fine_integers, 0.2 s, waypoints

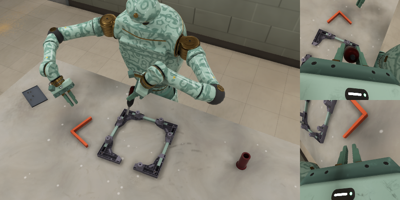R 558 -219 92, 11 61 -79, 69 -61 -38, 15. L 499 101 245, 14 -59 -79, -97 -26 2, 32. Base. Camera 1201 548 1134, -60 -30 -74, -44 90 0
55830,-21881,9204,-23653,-9100,-4604,1470,49864,10096,24451,21010,-16030,6988,3159,0,0,0

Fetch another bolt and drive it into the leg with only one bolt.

57394,-26244,8820,-25757,-5072,-3264,1470,48770,15549,23956,21666,-16615,6259,2160,-1,-1,0
